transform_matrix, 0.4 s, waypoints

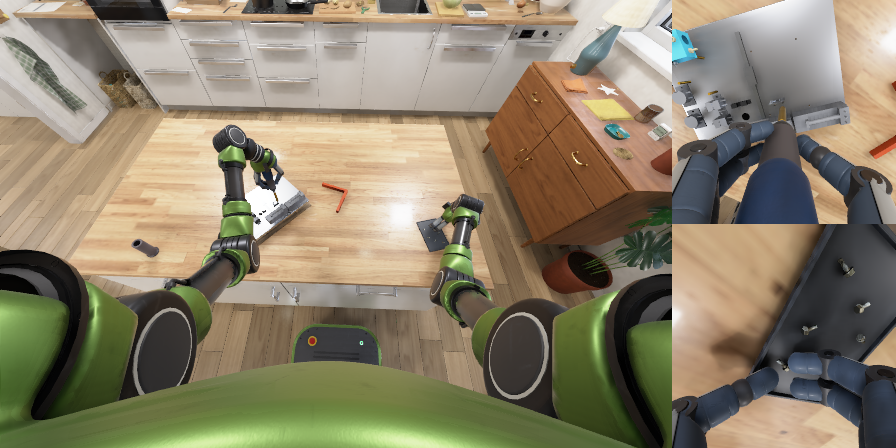R 612 -417 7, 2 29 -96, -73 66 19, 8, tips 0 -13 129, 12 12 130, -12 12 130. L 667 276 197, 0 1 -100, 45 -89 -1, 19, tips 0 18 145, 12 -17 146, -12 -19 146. Base. Camera 102 2 876, 50 2 -87, 4 -100 0
right matrix: -0.683 -0.730 0.016 0.612 -0.696 0.657 0.291 -0.417 -0.223 0.188 -0.957 0.007; gripper: 0.008; thumb: 0.000 -0.013 0.129; index: 0.012 0.012 0.130; middle: -0.012 0.012 0.130
left matrix: 0.892 0.452 0.003 0.667 0.452 -0.892 0.008 0.276 0.006 -0.006 -1.000 0.197; gripper: 0.019; thumb: 0.000 0.018 0.145; index: 0.012 -0.017 0.146; middle: -0.012 -0.019 0.146
base: 0.000 0.000 0.000

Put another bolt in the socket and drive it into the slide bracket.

right matrix: -0.682 -0.731 0.017 0.611 -0.696 0.656 0.292 -0.416 -0.225 0.187 -0.956 0.003; gripper: 0.003; thumb: 0.000 -0.009 0.129; index: 0.012 0.008 0.130; middle: -0.012 0.008 0.130
left matrix: 0.892 0.453 0.004 0.666 0.453 -0.892 0.008 0.276 0.008 -0.005 -1.000 0.180; gripper: 0.004; thumb: 0.000 -0.009 0.133; index: 0.012 0.005 0.135; middle: -0.012 0.006 0.135
